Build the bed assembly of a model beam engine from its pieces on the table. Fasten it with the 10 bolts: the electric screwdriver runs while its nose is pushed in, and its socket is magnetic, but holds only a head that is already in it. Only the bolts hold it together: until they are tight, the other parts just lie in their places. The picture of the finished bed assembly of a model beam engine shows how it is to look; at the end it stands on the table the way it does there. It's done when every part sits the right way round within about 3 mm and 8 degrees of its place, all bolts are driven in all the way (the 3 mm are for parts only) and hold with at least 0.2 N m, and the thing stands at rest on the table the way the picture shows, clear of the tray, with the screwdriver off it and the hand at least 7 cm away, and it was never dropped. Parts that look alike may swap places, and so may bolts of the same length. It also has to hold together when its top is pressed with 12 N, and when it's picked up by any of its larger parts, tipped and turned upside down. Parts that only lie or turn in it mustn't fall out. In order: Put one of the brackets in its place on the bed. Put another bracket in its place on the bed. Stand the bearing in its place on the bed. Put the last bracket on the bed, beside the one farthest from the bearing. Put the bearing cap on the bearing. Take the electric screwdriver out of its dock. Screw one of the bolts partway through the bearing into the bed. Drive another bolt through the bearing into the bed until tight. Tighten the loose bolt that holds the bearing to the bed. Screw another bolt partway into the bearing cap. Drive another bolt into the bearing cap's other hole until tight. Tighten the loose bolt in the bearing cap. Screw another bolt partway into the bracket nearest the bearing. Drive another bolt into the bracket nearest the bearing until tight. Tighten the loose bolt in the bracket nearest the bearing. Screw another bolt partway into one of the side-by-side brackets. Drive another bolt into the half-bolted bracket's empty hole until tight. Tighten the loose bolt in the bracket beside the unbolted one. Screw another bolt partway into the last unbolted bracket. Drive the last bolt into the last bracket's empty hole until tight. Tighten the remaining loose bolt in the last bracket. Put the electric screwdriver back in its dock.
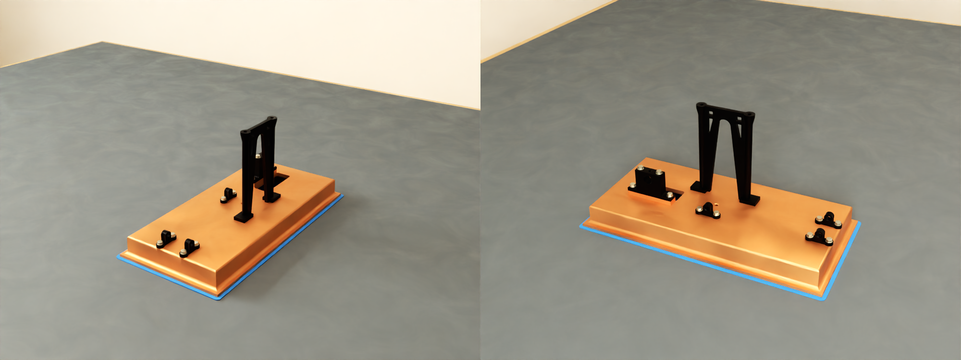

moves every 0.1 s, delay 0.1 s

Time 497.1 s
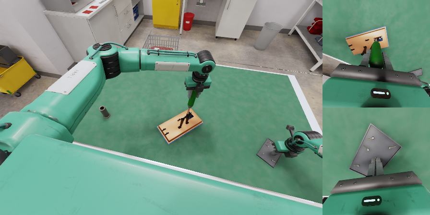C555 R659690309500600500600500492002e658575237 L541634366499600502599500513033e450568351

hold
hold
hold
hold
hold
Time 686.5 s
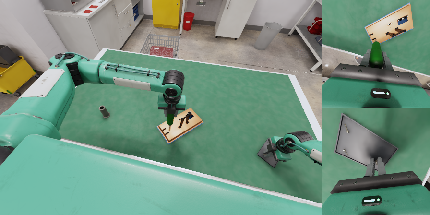C555 R647689307500600500487500401010e658580232 L511632336502600504600498495033e417574347

R495499499
R493498499
R493498499
R494498500
R495499500
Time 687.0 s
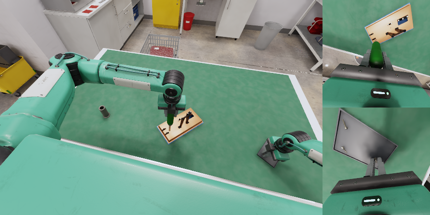C555 R644689307500600500487500401010e658580232 L511632336502600504600498495033e417574347

R496498500
R497498499
hold
R498499499
hold
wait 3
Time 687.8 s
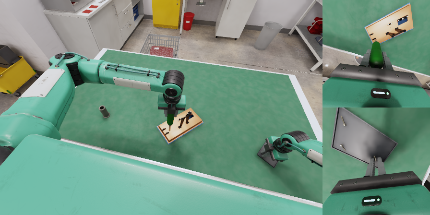C555 R643689307500600500487500401010e658580232 L511632336502600504600498495033e417574347

hold
hold
hold
hold
hold
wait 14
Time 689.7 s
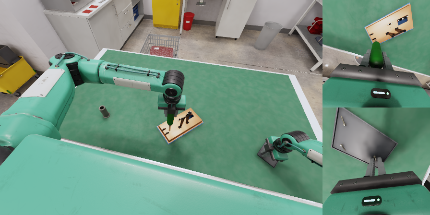C555 R643689307500600500487500401010e658580232 L511632336502600504600498495033e417574347

hold
hold
hold
hold
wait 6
R500499500
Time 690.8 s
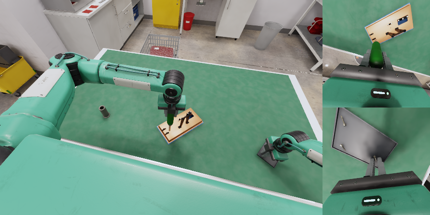C555 R643689307500600500487500401010e658580232 L511632336502600504600498495033e417574347

R500500499
R500501499500500500490
hold
hold
hold
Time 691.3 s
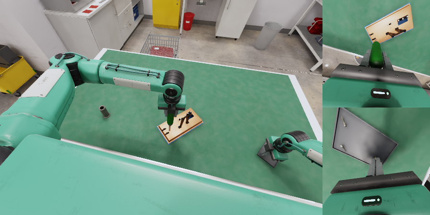C555 R644689307500600500487500401002e658580232 L511632336502600504600498495033e418574347

hold
hold
hold
hold
hold
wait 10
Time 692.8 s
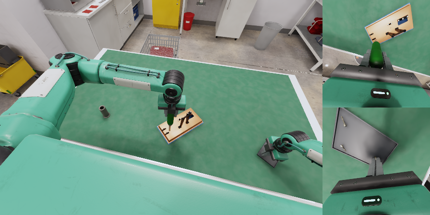C555 R644689307500600500487500401002e658580232 L511632336502600504600498495033e418574347

hold
hold
hold
hold
hold
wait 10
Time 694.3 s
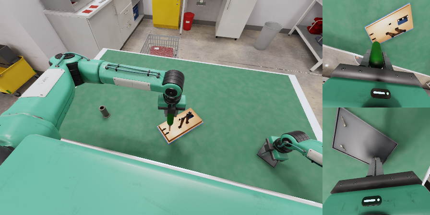C555 R644689307500600500487500401002e658580232 L511632336502600504600498495033e418574347

hold
hold
hold
hold
hold
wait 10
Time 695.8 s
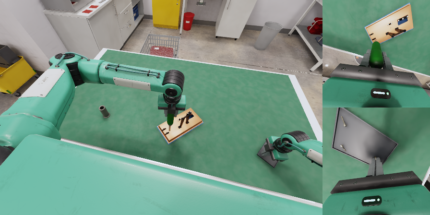C555 R644689307500600500487500401002e658580232 L511632336502600504600498495033e418574347

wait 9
L499499499
L498500500500500501500
L497501500
L497501500
L497501499499500500500
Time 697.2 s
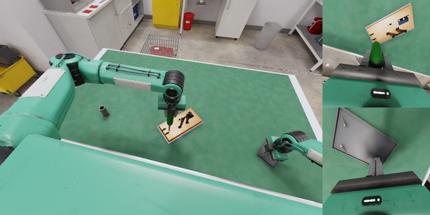C555 R644689307500600500487500401002e658580232 L511633336501600504600499495033e418575347

L497501499
L498501499
L499502499
L499501499
L499501499
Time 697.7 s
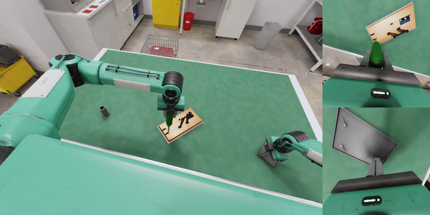C555 R644689307500600500487500401002e658580232 L510635336501600503600499495033e417576347

hold
L500499498
hold
L500499499
hold
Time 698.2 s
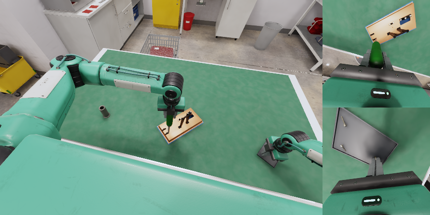C555 R644689307500600500487500401002e658580232 L510635336501600503600499495033e418576347

L499500499
hold
L499500499
R499499499 L499498499
hold
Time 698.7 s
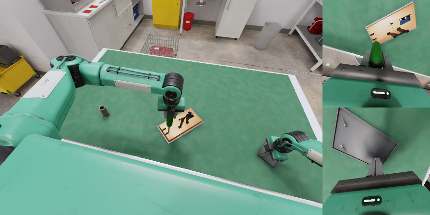C555 R644689307500600500487500401002e658580232 L510636336501600503600499495033e418576347

hold
hold
hold
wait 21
L498499500
L498499501
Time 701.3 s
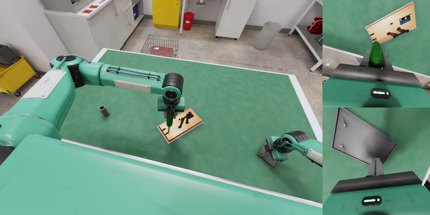C555 R644689307500600500487500401002e658580232 L510636336501600503600499495033e417576346

L498499501
L498499501
hold
L498498500
L498499499
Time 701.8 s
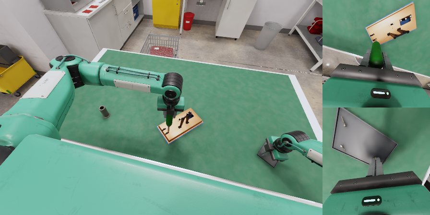C555 R644689307500600500487500401002e658580232 L510636337501600502600499495033e417576346

hold
L499499499
hold
L500499500
hold
L499499499
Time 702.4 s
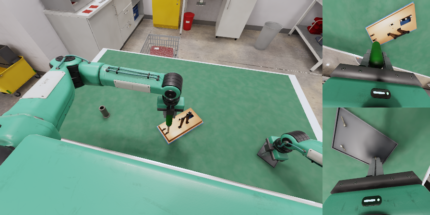C555 R644689307500600500487500401002e658580232 L510637337501600503600499495033e417576346

L499499499
L499500499
hold
L499500499
hold
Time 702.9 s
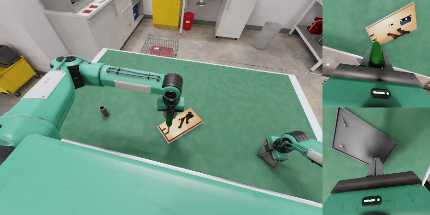C555 R644689307500600500487500401002e658580232 L510637337501600503600499495033e417577346

L498500499
hold
L498500499
hold
L499498499
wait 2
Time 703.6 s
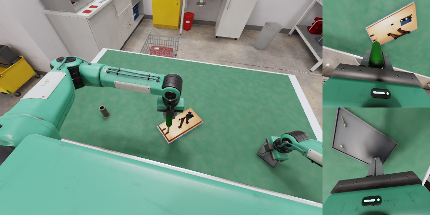C555 R644689307500600500487500401002e658580232 L510638337501600503600499495033e417577346

hold
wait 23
L500498498
hold
L499499498
hold
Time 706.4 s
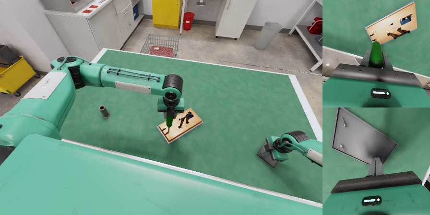C555 R644689307500600500487500401002e658580232 L510638337501600503600499495033e417577346

hold
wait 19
L499499498
hold
hold
L499499499
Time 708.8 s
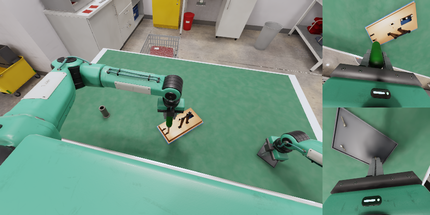C555 R644689307500600500487500401002e658580232 L510638336501600503600499495033e417577346

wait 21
L498500498
L498502498
hold
L499503499
hold
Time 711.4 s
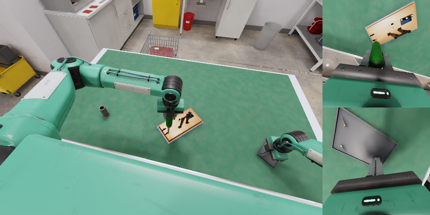C555 R644689307500600500487500401002e658580232 L510639336501600503600499495033e417578346

hold
hold
L499502498
L499503498
hold
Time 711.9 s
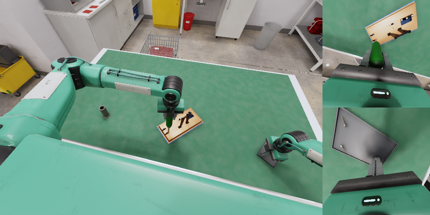C555 R644689307500600500487500401002e658580232 L510639336501600503600499495033e417578346

hold
hold
hold
hold
hold
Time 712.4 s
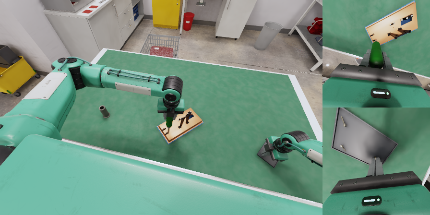C555 R644689307500600500487500401002e658580232 L510639336501600503600499495033e417578346

L499502499
hold
hold
hold
L498502499
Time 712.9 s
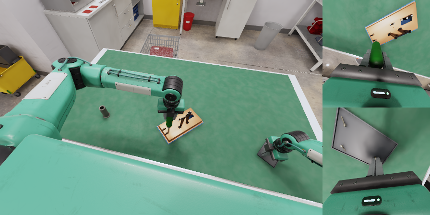C555 R644689307500600500487500401002e658580232 L510639336501600503600500495033e417578346

hold
hold
hold
L499500499
L499499499
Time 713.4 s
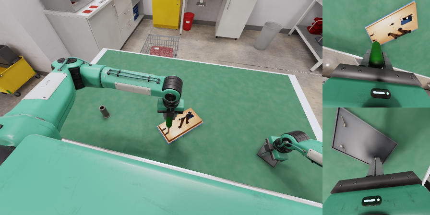C555 R644689307500600500487500401002e658580232 L510639337501600503600499495033e417578346

L499499499
hold
hold
hold
hold
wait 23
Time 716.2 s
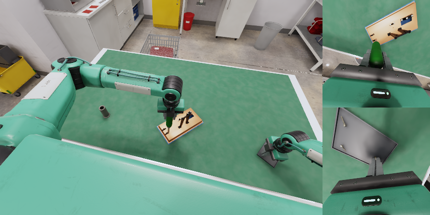C555 R644689307500600500487500401002e658580232 L510639336501600503600499495033e417578346

hold
hold
hold
hold
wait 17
R499496499 L499499499
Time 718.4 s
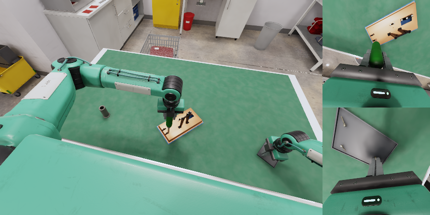C555 R644689307500600500487500401002e658580232 L510639336501600503600499495033e417578346

R498486499 L499497499
R494476501501496500500 L499495498
R479471505502486502500 L498492499
R463473508503477504500 L498490499
R457480509504472504500 L499489500
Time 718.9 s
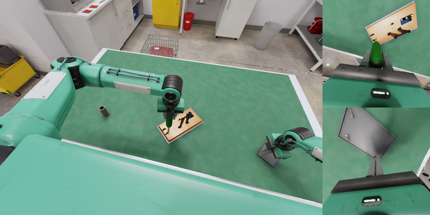C555 R636679309497600502504502400002e659577230 L510637336501600502600499495033e417577346

R457486510506469505500 L500489500
R460490510506468505500 L500487499
R463491509507469504500 L499485498
R464493508508470503500 L499483500
R464494507508469503500e498503510 L499481502498501498500
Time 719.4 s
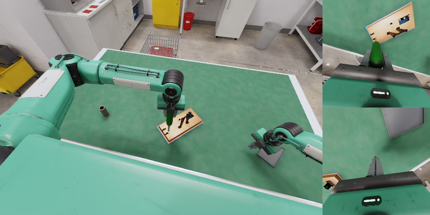C555 R616673314487599509556515419002e658578233 L510631336501600503600499495033e417574347

R466494506508470503500 L500480506494503494500
R468492507509470503500 L500479511491505490500
R468492508510470503500 L499481512490505488500
R468492509510470502500 L499483511491505487500
R469492508511470502500 L499487511492505486500
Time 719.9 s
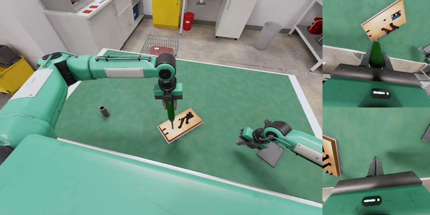C555 R599671318476596515589528463002e657580237 L511622341517598487598481489033e408574344

R469491507512470502500 L498490510492505484500
R468492506512471501500 L497493508493504483500
R467493505513472501500e497504513 L497496505495504483500
R467492505514471501500 L497497504496503484500e479511487
R468490505514471501500 L498497503497502484500
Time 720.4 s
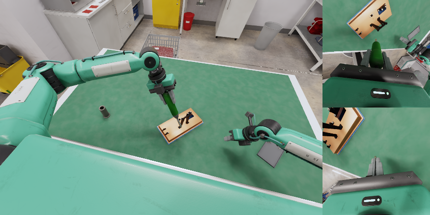C555 R583667322464591520593532519002e656582242 L510619345543587475587453485033e396579337

R466490505514472500500 L500496501498501484500
R465490506515473500500 L501497498499501486500
R465490507516472500500 L502496497500501488500
R463490507517472500500 L503496497501501490500
R460489508517474500500 L504497496500500493500
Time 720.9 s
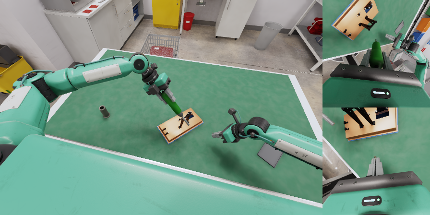C555 R567662325454586523573521565002e654585248 L511618345560575473574435484033e390584332

R457488509517475500500 L503498496500500495500
R459485509515479500500e489506526 L502498498500500497500
R463484509512483500500 L500497499
R473484508507491500500
R484486505502497500500 L499498499500500499500
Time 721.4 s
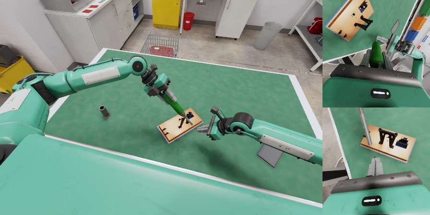C555 R546655330445580525542500591002e648589260 L512617345564571473570431484033e389586330

R493491502
R498496500 L500498498
hold
hold
hold
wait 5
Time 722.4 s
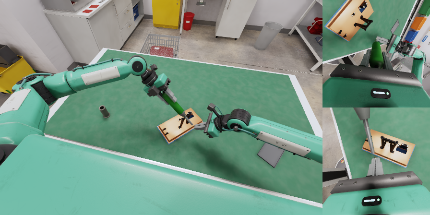C555 R544653331445580525542500591002e647589262 L512617345565571473570430484033e388586330

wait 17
R499499499
R496497499
R494496499
R493494499
R494494500
R496496500
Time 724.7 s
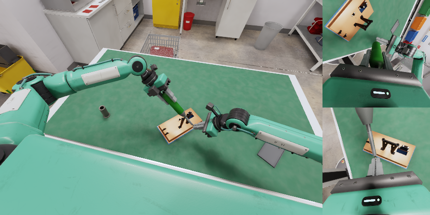C555 R542651331445580525542500591002e647589263 L512617345565571473570430484033e388586330

R498497500
R498497500
R497497500
R497497500
R497497501
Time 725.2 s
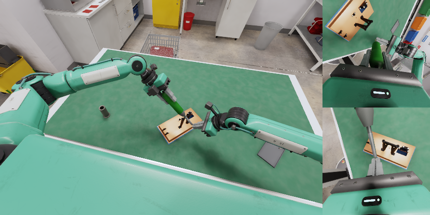C555 R541651331445580525542500591002e646589264 L512617345564571473570431484033e388586330

hold
hold
R497497500
hold
R497498501
R497498501
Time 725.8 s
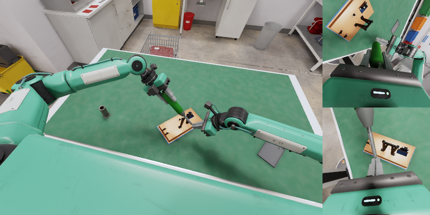C555 R541651332446580525542500591002e646590265 L512617345564572473570431484033e388586330

R497497501
R497496500
R496495501
R496494501
R496494501
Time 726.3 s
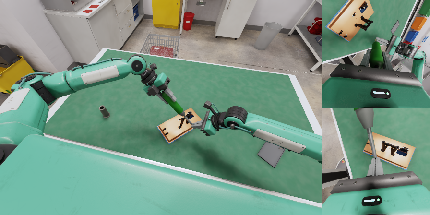C555 R541650332446580525542501591002e645590265 L512617345565572473570431484033e388586330

R496494500
R497495500
R498495501
hold
hold
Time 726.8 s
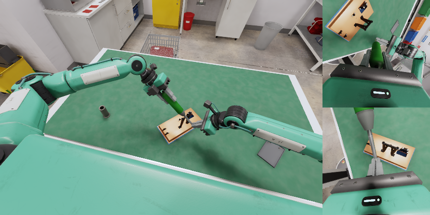C555 R540649332446580525542501591002e645589266 L512617345565571473570430484033e388586330

R499498499
R499499499
R500500499
R500500499
hold
